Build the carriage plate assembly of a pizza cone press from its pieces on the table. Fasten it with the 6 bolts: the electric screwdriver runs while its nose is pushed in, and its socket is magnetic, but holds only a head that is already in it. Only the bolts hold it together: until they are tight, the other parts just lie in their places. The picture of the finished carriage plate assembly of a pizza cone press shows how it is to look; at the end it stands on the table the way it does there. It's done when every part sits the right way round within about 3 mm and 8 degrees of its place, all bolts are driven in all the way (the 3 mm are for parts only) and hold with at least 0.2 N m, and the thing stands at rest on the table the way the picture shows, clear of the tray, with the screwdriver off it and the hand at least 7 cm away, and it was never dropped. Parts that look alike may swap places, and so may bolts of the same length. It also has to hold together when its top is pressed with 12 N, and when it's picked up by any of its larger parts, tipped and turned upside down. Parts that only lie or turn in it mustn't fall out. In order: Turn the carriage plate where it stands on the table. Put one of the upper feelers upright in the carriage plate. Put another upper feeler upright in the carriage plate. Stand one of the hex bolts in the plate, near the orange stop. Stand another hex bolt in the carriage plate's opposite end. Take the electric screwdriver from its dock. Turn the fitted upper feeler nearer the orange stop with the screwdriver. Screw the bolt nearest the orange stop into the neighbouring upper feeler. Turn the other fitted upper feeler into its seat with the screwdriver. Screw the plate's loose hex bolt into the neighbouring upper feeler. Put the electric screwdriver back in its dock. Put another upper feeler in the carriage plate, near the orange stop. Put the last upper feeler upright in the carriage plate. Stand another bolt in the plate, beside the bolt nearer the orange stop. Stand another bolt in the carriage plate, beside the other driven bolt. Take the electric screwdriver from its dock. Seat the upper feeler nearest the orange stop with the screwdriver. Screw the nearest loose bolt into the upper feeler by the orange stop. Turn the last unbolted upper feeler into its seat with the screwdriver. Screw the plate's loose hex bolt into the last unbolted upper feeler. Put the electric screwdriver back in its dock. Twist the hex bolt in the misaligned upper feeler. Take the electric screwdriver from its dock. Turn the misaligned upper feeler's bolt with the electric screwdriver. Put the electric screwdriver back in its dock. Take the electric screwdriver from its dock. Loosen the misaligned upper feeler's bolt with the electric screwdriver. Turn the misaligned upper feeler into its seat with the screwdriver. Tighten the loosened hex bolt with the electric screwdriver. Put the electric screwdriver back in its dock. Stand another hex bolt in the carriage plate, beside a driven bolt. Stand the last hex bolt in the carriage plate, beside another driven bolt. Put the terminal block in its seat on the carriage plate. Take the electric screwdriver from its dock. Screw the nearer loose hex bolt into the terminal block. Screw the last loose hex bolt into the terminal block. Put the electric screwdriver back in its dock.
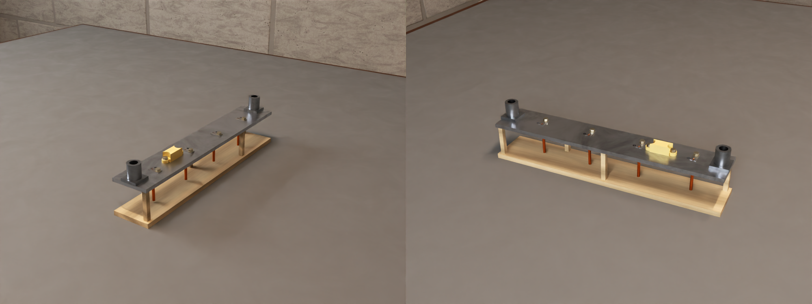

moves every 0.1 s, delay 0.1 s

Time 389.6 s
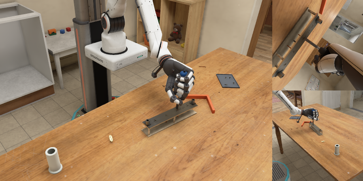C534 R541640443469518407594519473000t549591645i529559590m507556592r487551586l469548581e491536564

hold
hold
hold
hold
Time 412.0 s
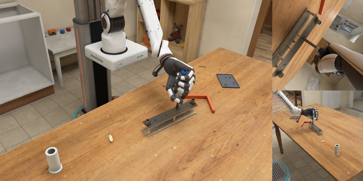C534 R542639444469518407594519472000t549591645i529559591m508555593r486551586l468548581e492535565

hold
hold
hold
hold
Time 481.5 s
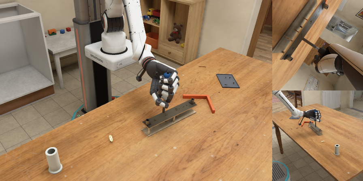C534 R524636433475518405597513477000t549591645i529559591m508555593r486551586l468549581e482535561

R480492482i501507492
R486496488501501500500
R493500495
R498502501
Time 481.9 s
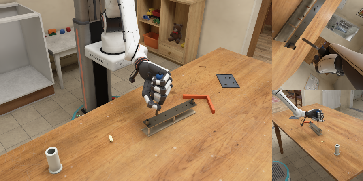C534 R516634425475518405596514477000t549591645i529559591m508555592r486551586l468549581e479536559

hold
Rm499509493
Rr499509492
hold
hold
hold
Rr499509493
hold
hold
hold
hold
Rm500510493
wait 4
Rl500509491
hold
hold
hold
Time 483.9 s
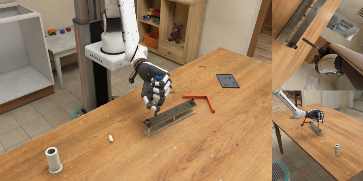C534 R516634425474518405596514477000t549591645i529559591m508555592r486551585l469549581e479536558

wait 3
R500499501
R499503500i501508493
R499506500
R499508499502499500500
R499507499
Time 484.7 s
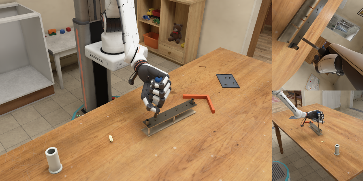C534 R516637424475519405596514477000t549591645i529559591m508555593r486551585l469549581e479537557

R499505500
R500502501
hold
R500499501
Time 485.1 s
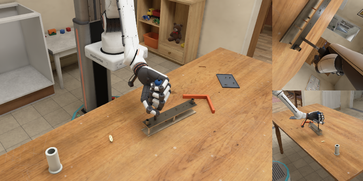C534 R516639424475519405596514478000t549591645i529559591m508555593r486551585l469549581e479538555

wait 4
R500498502i500507492
hold
hold
hold
Rm500509493
hold
R499500502
R499502502
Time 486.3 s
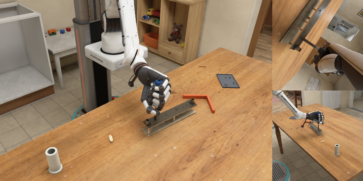C534 R516639424475519405596514478000t549591645i529559591m508555592r486551585l468549581e479538555

R499503501
R499504500
R498504500
R498503500
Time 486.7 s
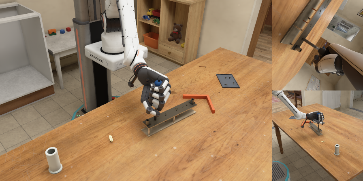C534 R516640424475520405596514478000t549591645i529559591m508555592r486551585l468549581e479539554

hold
R499503501
R499503501l499509490
hold
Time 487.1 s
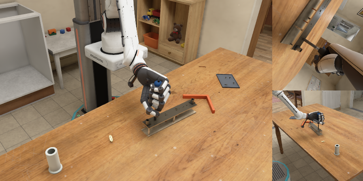C534 R516640423475521405597514478000t549591645i529559591m508555592r486551585l468549581e479539554

R499504501
Rr499509494
R498503502i501508493l500509490
hold
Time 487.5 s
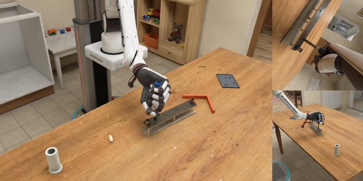C534 R516641423475521405597514478000t549591645i529559591m508555592r486551585l468549581e479539554

R499503502
R500503502r499509493
R500503502499500501500
R500503501i501507492
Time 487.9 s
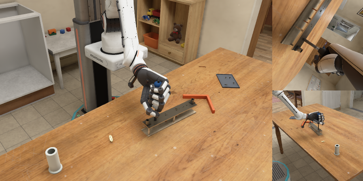C534 R516641423475521405597513478000t549591645i529559591m508555593r486551586l468549581e479539554

R500504501
R499503501
R498503501
hold
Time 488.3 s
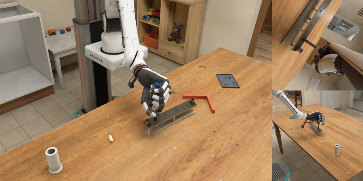C534 R516641423475521405597514478000t549591645i529559591m508555592r486551586l468549581e480539554

hold
R499503502
hold
hold
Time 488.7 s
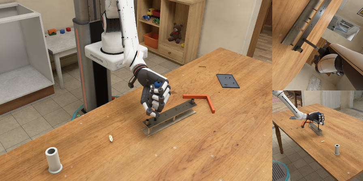C534 R516641423475521406597513478000t549591645i529559591m508555592r486551586l468549581e480539554

hold
hold
hold
hold
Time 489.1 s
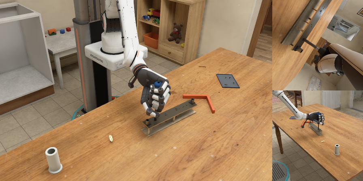C534 R516641423475521405597513478000t549591645i529559591m508555592r486551586l468549581e480539554

hold
hold
R499502502l500509490
R499500502r500509492
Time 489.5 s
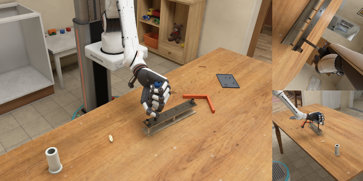C534 R516641423475521405597513478000t549591645i529559591m508555592r486551586l468549581e480539554

R499498501
R499497501
R499495501r499509493
R499493501
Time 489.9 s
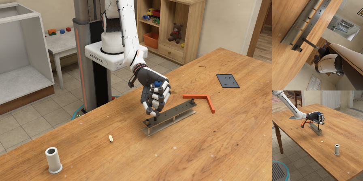C534 R516641423475521405596514477000t549591645i529559591m508555592r487551585l468549581e479539554

R500491501i500508493
R500489501
R500487501
R500488501
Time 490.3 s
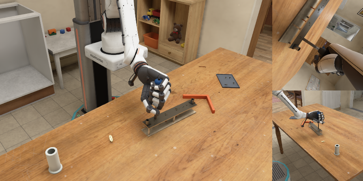C534 R516638424475520405596514477000t549591645i529559591m508555592r487551585l468549581e479538556

R500492501
R500495501
R499497501
hold
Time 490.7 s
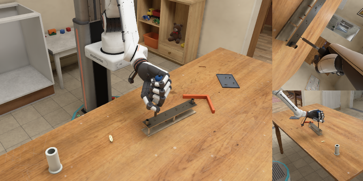C534 R516634424475519405596514477000t549591645i529559591m508555592r487551585l468549581e479536558

hold
Ri501507492
Rr498509493
hold
hold
hold
Rr499509493
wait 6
Rl500509491
hold
hold
hold
hold
hold
Ri500508493
hold
hold
hold
Rr500509493
hold
hold
Rr499509493
Ri501507492
hold
hold
hold
R500496501
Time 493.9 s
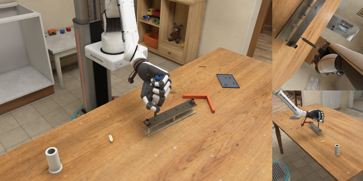C534 R516634424475519405596514477000t549591645i529559591m508555592r487551586l468549581e479536558

R501494502
R507494509
R513496517
R519497522
